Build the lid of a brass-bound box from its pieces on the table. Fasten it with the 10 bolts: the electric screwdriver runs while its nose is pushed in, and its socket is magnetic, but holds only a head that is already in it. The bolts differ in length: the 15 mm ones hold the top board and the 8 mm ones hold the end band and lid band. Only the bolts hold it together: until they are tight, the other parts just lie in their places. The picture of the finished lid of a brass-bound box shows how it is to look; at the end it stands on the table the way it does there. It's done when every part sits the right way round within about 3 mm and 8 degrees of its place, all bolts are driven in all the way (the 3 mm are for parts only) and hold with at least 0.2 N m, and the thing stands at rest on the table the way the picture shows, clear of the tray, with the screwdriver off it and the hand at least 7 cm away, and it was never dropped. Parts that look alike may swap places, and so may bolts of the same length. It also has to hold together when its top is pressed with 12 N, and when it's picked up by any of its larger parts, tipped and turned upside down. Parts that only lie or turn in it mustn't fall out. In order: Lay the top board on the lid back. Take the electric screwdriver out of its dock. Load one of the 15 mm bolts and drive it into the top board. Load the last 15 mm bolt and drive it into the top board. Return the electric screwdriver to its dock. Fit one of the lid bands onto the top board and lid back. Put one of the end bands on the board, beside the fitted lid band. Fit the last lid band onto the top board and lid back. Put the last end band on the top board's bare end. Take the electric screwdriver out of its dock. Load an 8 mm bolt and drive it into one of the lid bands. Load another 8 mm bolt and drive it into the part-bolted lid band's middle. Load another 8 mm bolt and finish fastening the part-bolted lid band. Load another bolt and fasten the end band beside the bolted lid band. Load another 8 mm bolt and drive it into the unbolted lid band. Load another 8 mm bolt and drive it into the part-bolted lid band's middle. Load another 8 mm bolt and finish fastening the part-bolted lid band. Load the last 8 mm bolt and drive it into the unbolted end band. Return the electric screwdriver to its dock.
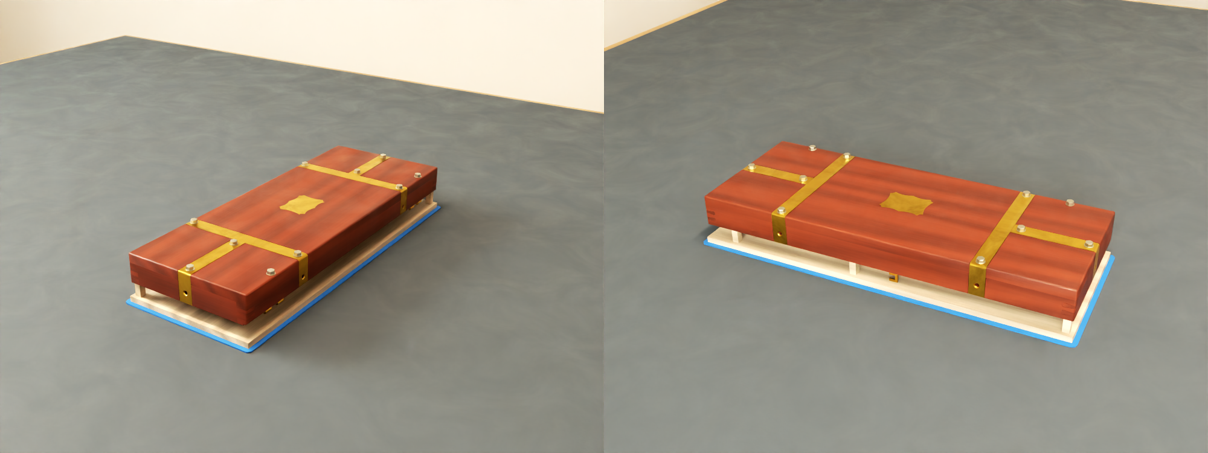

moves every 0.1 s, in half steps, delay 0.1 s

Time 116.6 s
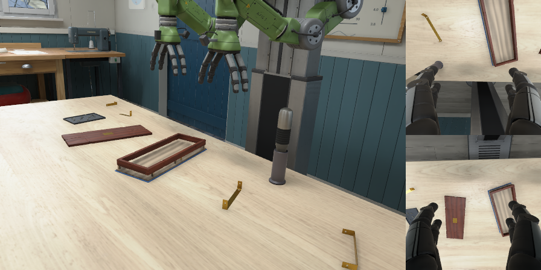C519 R472537553501600500565500424126t518426647i518574647m482574647r482426647e524503603 L518539491500600501435500576126t518574647i518426647m482426647r482574647e583502523

R502500501 L502500501
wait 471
R497500503502498501500 L501500496497500500500
R486502509503496505500 L503500484493502499500
R469504518509494511500 L506504466487504497500e493512496
R444508528517488520500 L509508441477506493500
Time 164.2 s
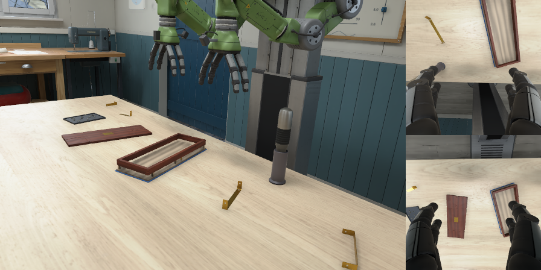C519 R470538554498600502566503425126t518426647i518574647m482574647r482426647e524504603 L519539488501600497436503577126t518574647i518426647m482426647r482574647e583502523

R422510535523482525500 L508508420468508488500
R409508541528478529500 L508506409462512489500
R405504542531476532500 L507504403459514489500
R405496537531476535500 L504498400457514489500
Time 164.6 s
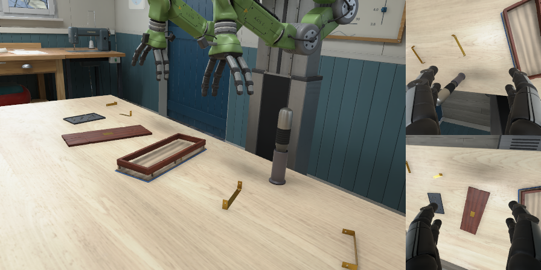C519 R453540562479596518573528437126t518426647i518574647m482574647r482426647e521506600 L521541470507596474442525578126t518574647i518426647m482426647r482574647e580506522

R404490531531474535500 L500492399455516488500
R404486525532472533500 L494484403455518488500
R406480519532470533500 L488476407454520489500
R409474514532470533500 L479470408454522489500
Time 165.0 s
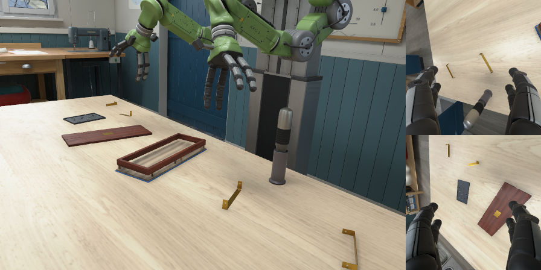C519 R431538569453582532573557462126t518426647i518574647m482574647r482426647e517511596 L520539447511583445455554571126t518574647i518426647m482426647r482574647e576511519

R411470508533468532500 L474466411454526489500
R409466501535466533500 L467464413452528488500
R410462491535464533500 L457462418452530488500
R413460478536462531500 L445460426452534488500
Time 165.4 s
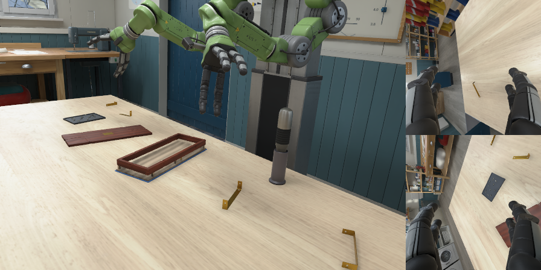C519 R411531570429560536563577496126t518426647i518574647m482574647r482426647e513515594 L513531427505559419473578556126t518574647i518426647m482426647r482574647e573515517

R418458466536458531500 L436458437454538489500
R423458457538456533500 L427458447454542489500
R431458448538454533500 L421458460455544488500
R440462438538454530500 L415464476458548487500
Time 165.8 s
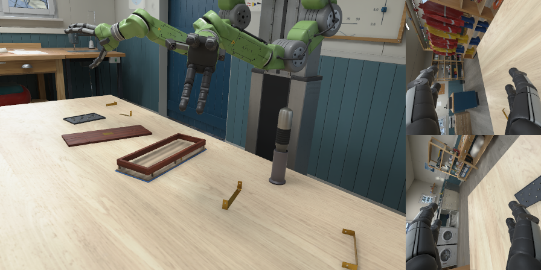C519 R392522562409534525541585535126t518426647i518574647m482574647r482426647e509518591 L498522412485530406494595531126t518574647i518426647m482426647r482574647e570518515

R447470427539452528500 L413470488461550487500
R453478417539448528500 L412480501465550488500
R462486409539446528500 L410490512466552487500
R475492404540444527500 L408500526471556485500
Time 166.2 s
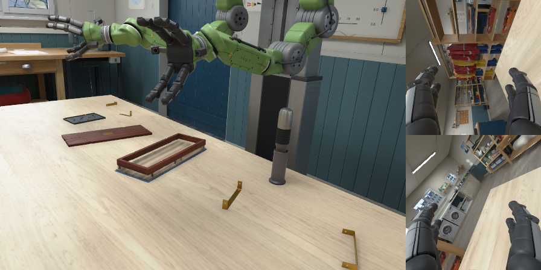C519 R380516545401511497506574567126t518426647i518574647m482574647r482426647e506520589 L478516410455508411510599504126t518574647i518426647m482426647r482574647e568520512

R489498406537444524500 L412502537473554485500
R504500416533450520500 L428498543476548488500e491438486
R510500427530456521500 L442496545479542490500
R519494432529456522500 L450490552478542492500e488412484
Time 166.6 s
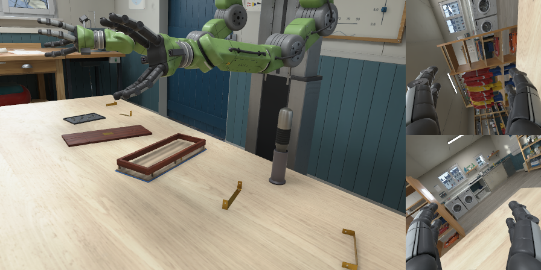C519 R378515525407500463468552580126t518426647i518574647m482574647r482426647e502516588 L460516417427500432518596480126t518574647i518426647m482426647r482574647e566514510

R529490433530456526500 L452488562477544490500
R540478432533454529500e478428492 L455482570476548488500e491446486
R554486428536452531500 L463488582475550483500
R565484432539450534500e489476498 L470488590474552478500e500476494
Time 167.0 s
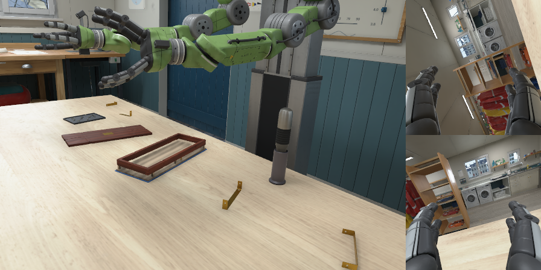C519 R384512510424496435436523573126t518426647i518574647m482574647r482426647e498501587 L449512431409496458516589458126t518574647i518426647m482426647r482574647e564499507

R572494441543448532500e492490501 L481498595474556472500e501486496
R573498452546448532500e492498501 L494506595473558466500e499490492
R574506466546450532500e493504502 L509524590475556462500e497496492
R575518480548450531500e493510502 L523538581474554456500e495502490
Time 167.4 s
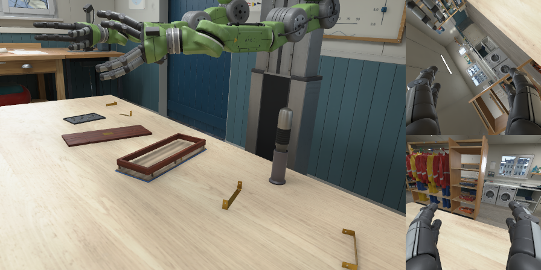C519 R399511497452505412413484546126t518426647i518574647m482574647r482426647e497498587 L445513452401512496512576436126t518574647i518426647m482426647r482574647e565496507

R573528495550450528500e492514501 L539544568475550449500e494504489
R567534508553452527500e489510498 L553546551476544448500e491504489
R561540524554452526500e486502498 L568550535478538446500e491506489
R555540537554454523500 L578546520478534446500e489506485
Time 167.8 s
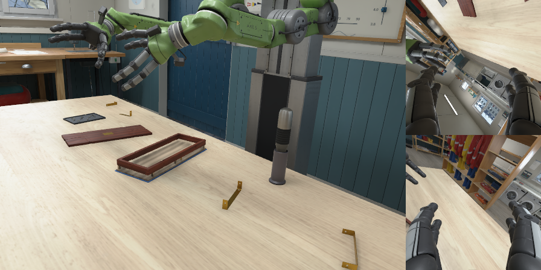C519 R414518497480532407411455503126t518426647i518574647m482574647r482426647e496501587 L454524466415547522511558419126t518574647i518426647m482426647r482574647e564497506

R548544552555454522500e483494496 L587544507479530448500e489508485
R539546565557456520500 L592540495479526448500e488508484
R531546580557458517500e483492496 L597532483479522448500e489502485
R525540588555462516500 L600520476481518449500e489494485
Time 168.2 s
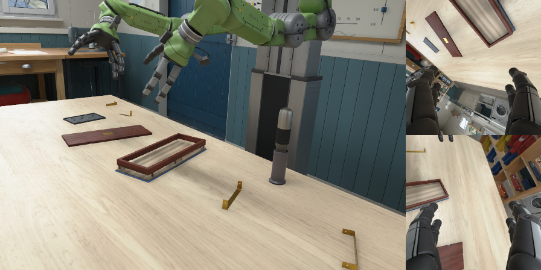C519 R424529509500565424426449456126t518426647i518574647m482574647r482426647e494500587 L474535466444578526512539409126t518574647i518426647m482426647r482574647e563499504

R518530592555464513500e484488494 L600512470481514449500
R514522597552466510500 L597504465481512452500e489484488
R509514600550470509500e488488495 L590498467483512456500
R506508597549474508500e488492495 L575496472486508464500
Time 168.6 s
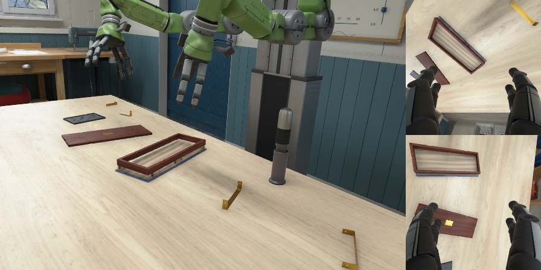C519 R427536529508589455445466423126t518426647i518574647m482574647r482426647e492498587 L495538459476595518514522403126t518574647i518426647m482426647r482574647e562497502

R501498594544476507500 L551494481490506475500e494486495
R500496582539480504500 L530496489493504483500
R500496558527486502500 L514496496
R500498534517492502500
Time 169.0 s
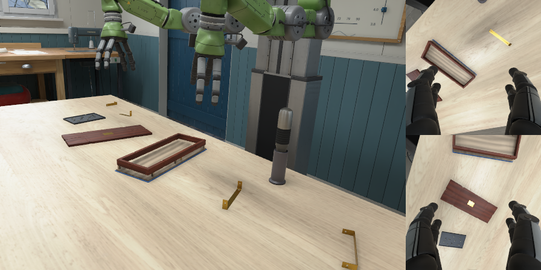C519 R427536548508598484460488409126t518426647i518574647m482574647r482426647e491495587 L505537455492599512513513402126t518574647i518426647m482426647r482574647e562495502

R501498517
L502500501
hold
hold
hold
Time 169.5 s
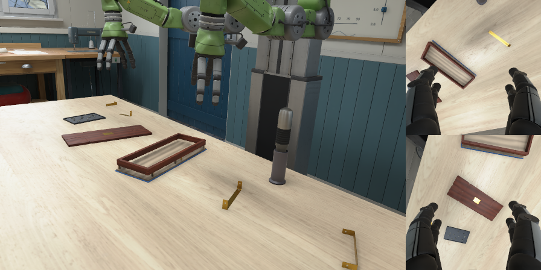C519 R427536551508599489462493408126t518426647i518574647m482574647r482426647e491494587 L505537455493599512513513402126t518574647i518426647m482426647r482574647e562494501

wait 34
Lt500505498i500495498m500495498r500505498
Lt500514492i500486493m500486493r500514493
Lt500523485i500477486m500477486r500523486
Lt500522483i500477484m500477484r500523484
Lt500515488i500484488m500484488r500516488
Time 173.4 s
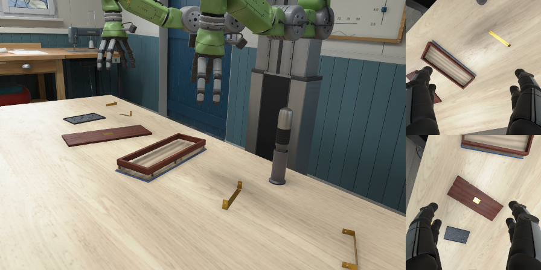C519 R427536551508599489462493408126t518426647i518574647m482574647r482426647e491494587 L505537455493599512513513402126t518587639i518414641m482414641r482586641e562494501

hold
Lt500501498
hold
Li500499499m500499499r500501499
hold
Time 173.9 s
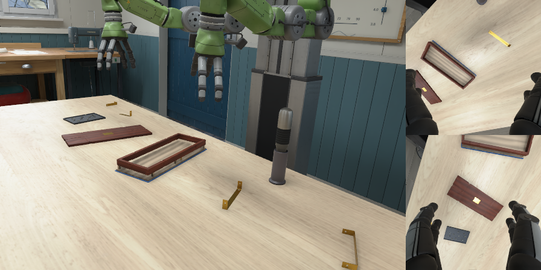C519 R427536551508599489462493408126t518426647i518574647m482574647r482426647e491494587 L505537455493599512513513402126t518601627i518398629m482398629r482602629e562494501

hold
B500497500
B499488500
B498477500
B497466500
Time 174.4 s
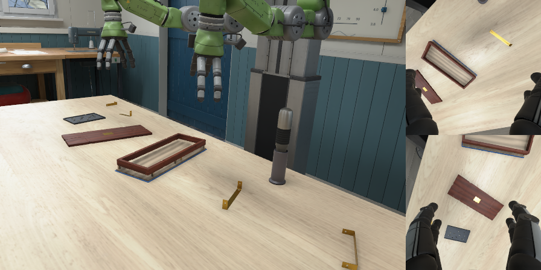C519 R426536552508599489462493408126t518426647i518574647m482574647r482426647e490494589 L504538456492599512513513402126t518601627i518398629m482398629r482602629e561494503

B497456500
B497448500
B496444500
B496442500
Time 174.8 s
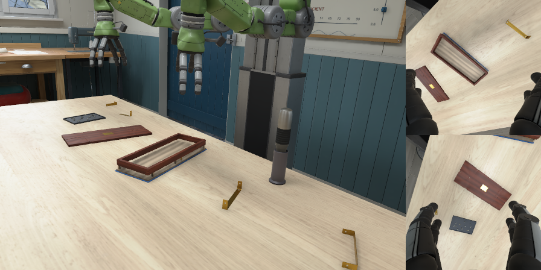C519 R413536570508599489462493408126t518426647i518574647m482574647r482426647e479494603 L491537474493599512513513402126t518601627i518398629m482398629r482602629e550494518

B496442500
B496445501
B496450501
B497458500
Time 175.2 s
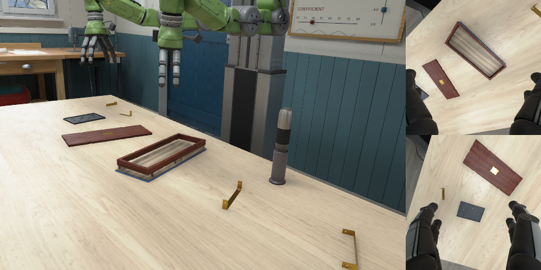C519 R399536590508599489462493408126t518426647i518574647m482574647r482426647e465494623 L477537493493599512513513402126t518601627i518398629m482398629r482602629e535494538

B498466499
B498477500
B499489500
hold
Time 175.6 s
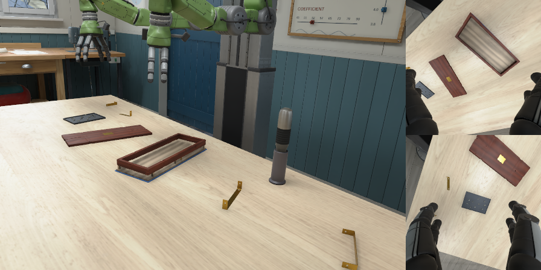C519 R391536601509599489462493408126t518426647i518574647m482574647r482426647e456494635 L469537504493599511513512402126t518601627i518398629m482398629r482602629e526494550

hold
hold
hold
hold
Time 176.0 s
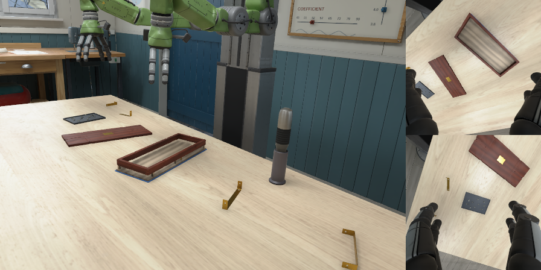C519 R392536599508599489462493408126t518426647i518574647m482574647r482426647e456494636 L470537503493599512513513402126t518601627i518398629m482398629r482602629e526494550

hold
hold
hold
hold
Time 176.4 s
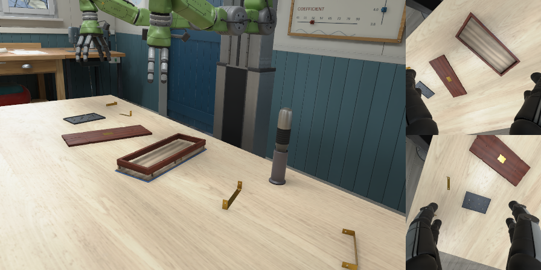C519 R391536600508599489462493408126t518426647i518574647m482574647r482426647e455494636 L469537504493599512513513402126t518601627i518398629m482398629r482602629e526494550

hold
hold
R502504501 L500504503
R500518503 L500518503
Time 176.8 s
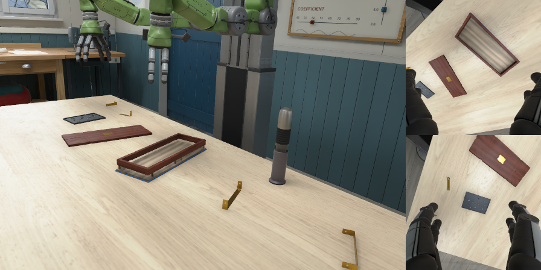C519 R391536600508599489462493408126t518426647i518574647m482574647r482426647e455494636 L469537504493599512513513402126t518601627i518398629m482398629r482602629e526494550

R502534501e498536499 L502534501e498536499
R502546501e498554499 L503546500e498552499
R503552500e498558499 L503552500e498558499
R503548500 L502548501
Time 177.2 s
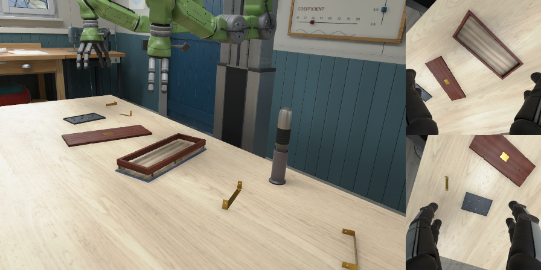C519 R391546600508599489462493408126t518426647i518574647m482574647r482426647e455504636 L469547504493599512513513402126t518601627i518398629m482398629r482602629e526504550

R502540501e498542499 L502540501e498542499
R502524501 L502526501
R503512503
hold
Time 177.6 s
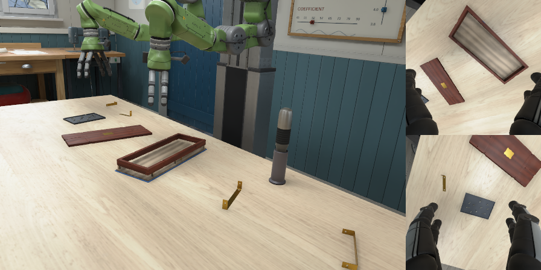C519 R391552600508599489462493408126t518426647i518574647m482574647r482426647e455510636 L469553504493599512513513402126t518601627i518398629m482398629r482602629e526510550

hold
hold
hold
L502498501
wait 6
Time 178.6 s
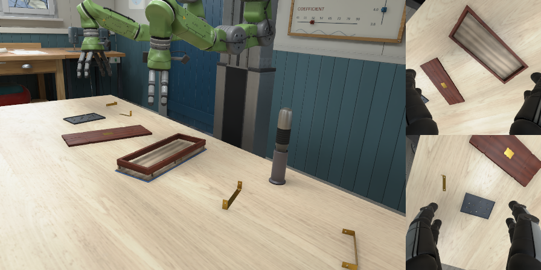C519 R391552600508599489462493408126t518426647i518574647m482574647r482426647e456510636 L469553504493599512513513402126t518601627i518398629m482398629r482602629e526510550

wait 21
R501500498t500503500i500497500m500497500r500503500 L502500501500498500500t500496503i500504503m500504503r500496503
R504504490497504503500t500509500i500491500m500491500r500509500 L493502502500492500500t500491508i500510506m500510506r500490506
R510510477496508507500t500512500i500488500m500488500r500512500 L485504503500482497500t500488510i500513508m500513508r500487508
R514518459494512510500t500510500i500489500m500489500r500511500 L470508504501468496500t500488510i500512508m500512508r500488508
R522526445492516512500t500508500i500489500m500489500r500511500 L459514504501456496500t500488509i500511508m500511508r500489508
